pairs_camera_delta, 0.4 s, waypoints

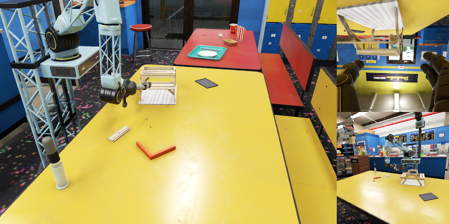R -185 -165 1445, 27 -31 91, -96 -17 23, 135, tips 0 -81 176, 30 78 178, 0 78 178, -30 124 157. Base. Camera 729, -1 -87 -49

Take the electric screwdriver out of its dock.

position x=-29 y=+18 z=-83 rotation rx=+1.1 ry=+6.2 rz=+18.8 grip=-26 thumb thumb_x=+0 thumb_y=+10 thumb_z=+0 index index_x=+0 index_y=-17 index_z=+0 middle middle_x=+0 middle_y=-17 middle_z=+0 ring ring_x=+0 ring_y=+0 ring_z=+0 | base forward=+0 left=+0 turn_left=+0.0
